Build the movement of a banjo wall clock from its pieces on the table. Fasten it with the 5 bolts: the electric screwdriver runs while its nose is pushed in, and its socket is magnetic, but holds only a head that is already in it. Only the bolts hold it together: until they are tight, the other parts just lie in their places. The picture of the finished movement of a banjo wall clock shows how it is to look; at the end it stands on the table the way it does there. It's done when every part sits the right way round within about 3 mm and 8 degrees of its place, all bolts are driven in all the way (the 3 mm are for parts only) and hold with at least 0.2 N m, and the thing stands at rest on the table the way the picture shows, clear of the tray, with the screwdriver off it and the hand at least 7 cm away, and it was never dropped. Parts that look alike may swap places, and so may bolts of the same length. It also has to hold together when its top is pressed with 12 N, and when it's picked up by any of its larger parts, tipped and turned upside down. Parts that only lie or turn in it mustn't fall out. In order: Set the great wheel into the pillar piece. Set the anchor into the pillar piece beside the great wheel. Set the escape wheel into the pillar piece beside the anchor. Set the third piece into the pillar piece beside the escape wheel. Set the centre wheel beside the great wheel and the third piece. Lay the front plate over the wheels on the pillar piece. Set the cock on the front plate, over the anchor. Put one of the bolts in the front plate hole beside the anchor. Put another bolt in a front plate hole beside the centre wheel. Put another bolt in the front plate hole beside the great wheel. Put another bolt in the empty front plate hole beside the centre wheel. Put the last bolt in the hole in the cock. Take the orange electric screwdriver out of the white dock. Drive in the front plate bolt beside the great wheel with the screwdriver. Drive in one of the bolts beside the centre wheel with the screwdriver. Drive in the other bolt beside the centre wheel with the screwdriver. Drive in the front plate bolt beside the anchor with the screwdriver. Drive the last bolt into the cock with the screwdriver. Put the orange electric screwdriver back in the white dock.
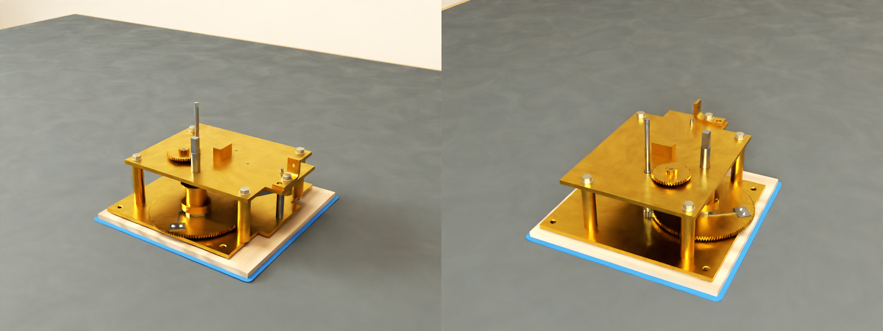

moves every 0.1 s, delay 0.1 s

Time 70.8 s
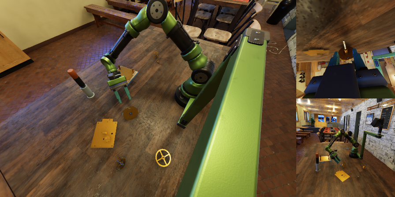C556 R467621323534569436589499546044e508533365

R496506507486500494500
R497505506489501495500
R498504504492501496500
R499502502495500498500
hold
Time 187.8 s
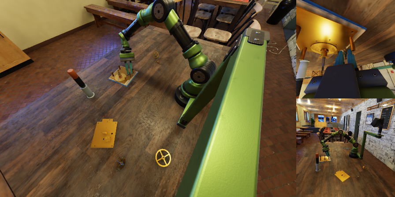C556 R466625384509582443599502517016e515536379

hold
hold
hold
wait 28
R501501500500502500500
R501500501500503500500
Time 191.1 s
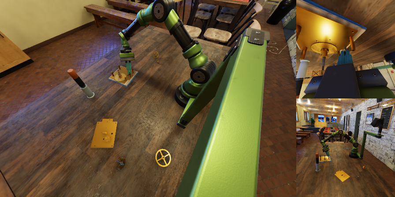C556 R466625384508582443599502517004e515536379

R501499501500503500500
R500497501500503500500
R500496501500503500500
R500496500500503500500
R500497500500503501500
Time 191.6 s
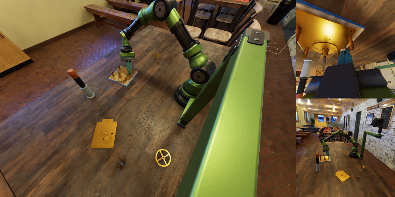C556 R466624384505582442599502512004e516534379

R500497500
R500498501500501500500
hold
R500500500
hold
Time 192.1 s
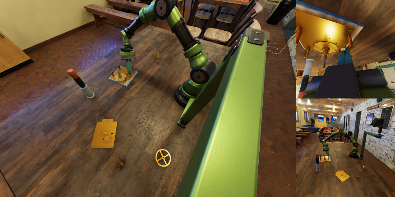C556 R466623384502582442600503508004e517533378

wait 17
R500500499
hold
R500499500501501500500
hold
hold
R500501500500500499500
hold
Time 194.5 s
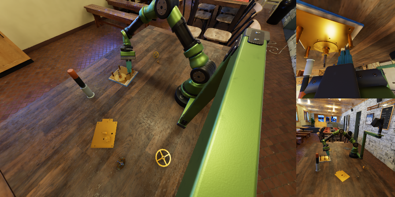C556 R466623384502582443600503507004e517532378

hold
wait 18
R500501500
R501502500
R501502500
R500502500
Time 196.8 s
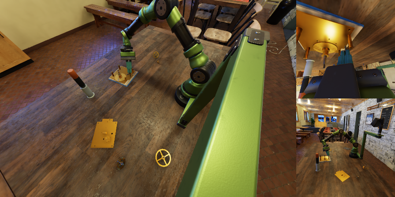C556 R467623384503582443600502507004e517533378

R500502500
R500502500
hold
hold
hold
R500501500
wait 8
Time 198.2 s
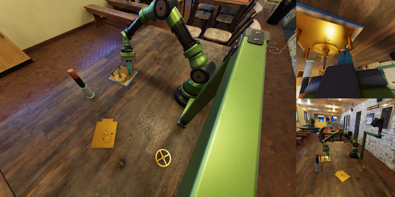C556 R467624384502582443600502507004e517533378

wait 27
R500500500
hold
hold
hold
R500501500
hold
hold
hold
hold
hold
Re497499496
hold
hold
hold
hold
hold
hold
hold
hold
hold
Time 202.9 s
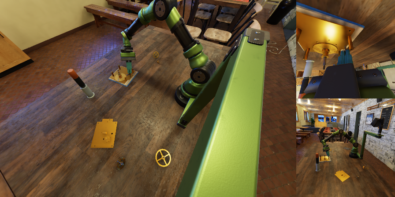C556 R466624384502582443600502507004e516533377

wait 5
R501500500
R501499501
R501498501
R500497500
R500497500
R499498500
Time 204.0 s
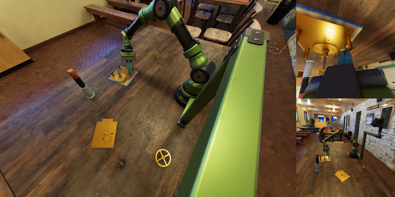C556 R467624384503582443600502507004e516533377

R499498500
R499498500
R500498500
R500499500501500500500
hold
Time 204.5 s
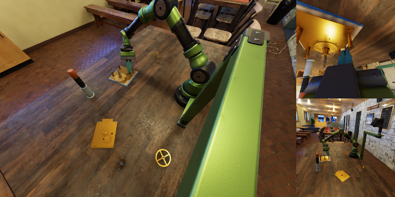C556 R467623384503582443600502507004e516533377

hold
R500500500
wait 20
R500501499501500500500
hold
R500500500
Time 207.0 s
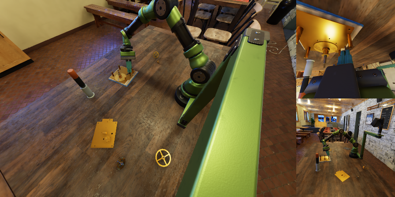C556 R467623384503583444600502507004e517532376

hold
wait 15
R500501500
hold
R500502499
R500502499
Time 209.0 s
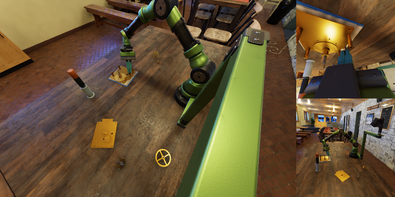C556 R467623384503583445600502507004e516532376

R500502499
R500502499
R500503499
hold
R500502500
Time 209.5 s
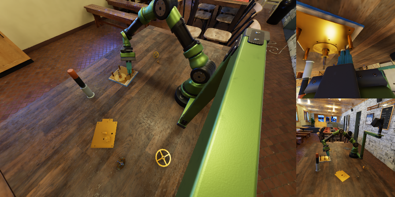C556 R466624384503583445600502507004e516532376

hold
hold
hold
hold
R500501499
R500502499
R500502499
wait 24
R500503499500500500514
R500503499500500500509
hold
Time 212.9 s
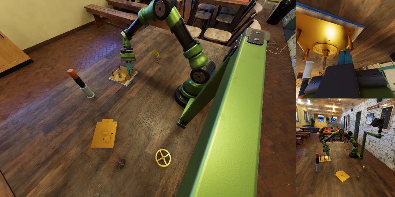C556 R466625384502583445600502507004e516533377

hold
hold
R500499500
hold
hold
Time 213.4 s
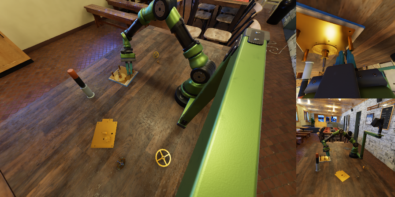C556 R466626383503583445600502507013e516533377

hold
hold
hold
hold
hold
hold
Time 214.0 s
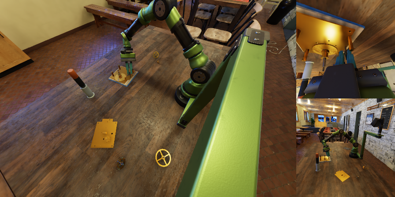C556 R466625383502583445600502507013e516533377

hold
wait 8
R500496503
R500491506500500500504
R500485508
R500481509500500500523
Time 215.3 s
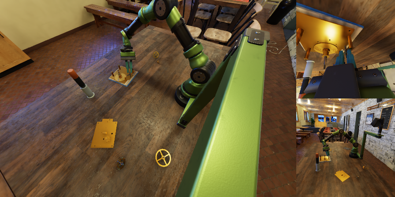C556 R466623385503583445600502507013e516533377

R500477508
R501475506499500500525
R500478503
R500484501
R500490500
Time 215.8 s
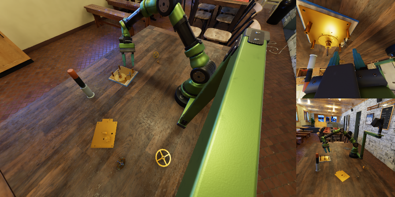C556 R467611388502583444600502507044e519529376

hold
hold
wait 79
R499500499
R497501495501499499500
R493503485502495498500
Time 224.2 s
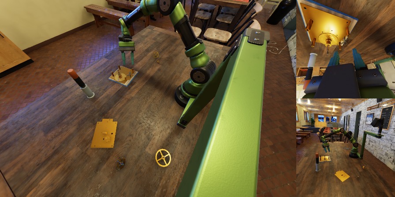C556 R466610388502583444600502507044e520529376

R489506472504491497500
R485508460506488496500e487501484
R482509448507485495500
R480510436509482496500e483502474
R481510425511480498500e483501468
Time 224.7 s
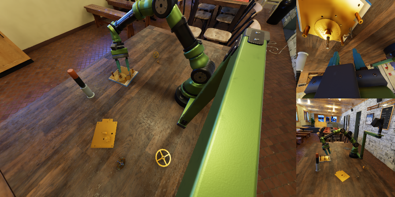C556 R460613371517587453597494525044e514529368

R484509417512478500500e484500463
R488508409513477503500e486501458
R493506402512477506500e489501456
R500505398510476509500e493501455
R508503397508476511500e497501455
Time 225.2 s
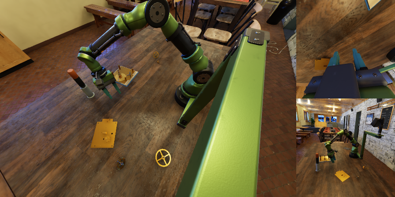C556 R453617330529594481582487556044e506530347

R516500398505478512500e501500456
R523497403502480512500e504500459
R528495411499482512500e507500464
R531494422498484511500
R531494435497487509500e508500474
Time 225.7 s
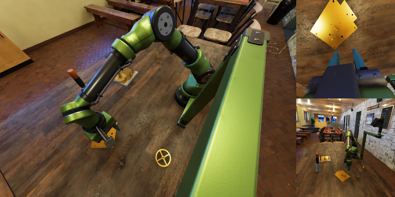C556 R462617272510600500552495585044e506531324

R527495450496490507500
R520496466497493504500
R512497481498496502500
R504499493
hold
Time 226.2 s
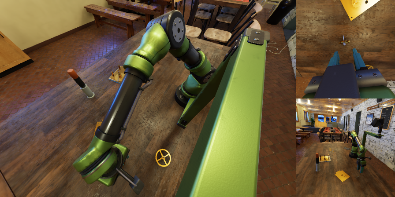C556 R475615248499600496537504593044e510530314

hold
hold
hold
R500500500
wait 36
R500501500500499500489
R499506500e495505501
R498514499500500500475
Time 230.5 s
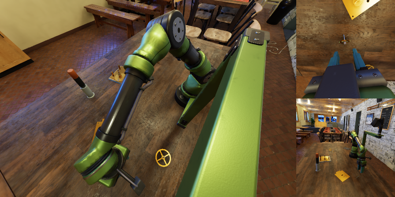C556 R475615248499600496536504593044e510530314

R498522499
R498527499
R499524499
R500518500
R500511501
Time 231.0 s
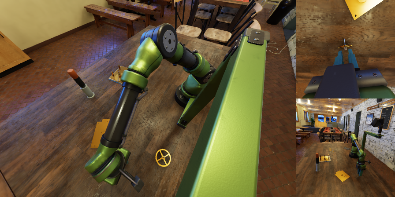C556 R474627247499600496536504593019e506536313

R501506500
hold
R500501500
R500501500
R500501500
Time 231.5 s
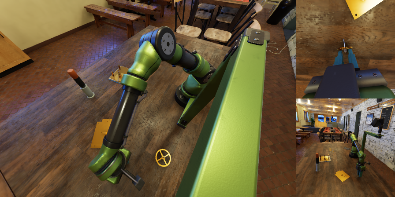C556 R474629247499600496536504593019e505537312

R500502500
R500502500500500500481
hold
hold
hold
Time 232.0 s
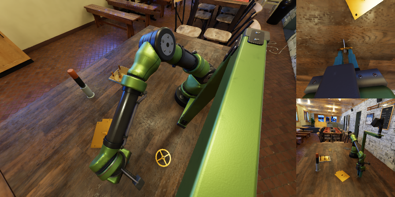C556 R474630247499600496536504593019e505537312

hold
hold
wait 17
R501493500
R501484501
R497472506501502499500
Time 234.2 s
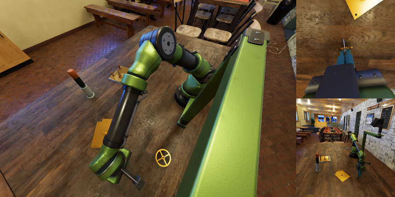C556 R475628247499600496536504593007e506537312

R490463513502503498500
R484465523503505496500
R482474533504507493500
R480482543504509492500e494498520
R479487548504510491500
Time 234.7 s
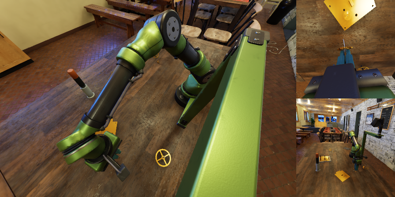C556 R469613257505600499543498590007e508531318

R482490551503510491500
R486493551502510490500
R489493550501510490500
R489493549501511490500
R491494550499511490500
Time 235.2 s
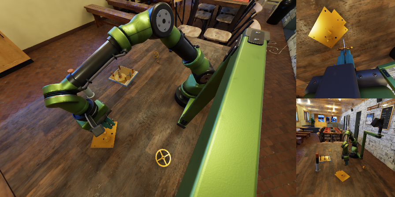C556 R460607283522597501558486580007e505530330

R493495551498511489500
R494497551497512490500
R495498552496512490500
R496498551494513490500e497508533
R497498551493513491500
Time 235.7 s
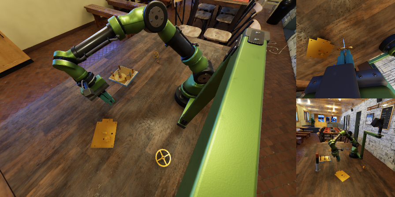C556 R456605314541590488572476566007e503532344

R499499550491513492500
R500499549490514494500
R500499549490514495500
R501500548489514496500
R501499547488515498500
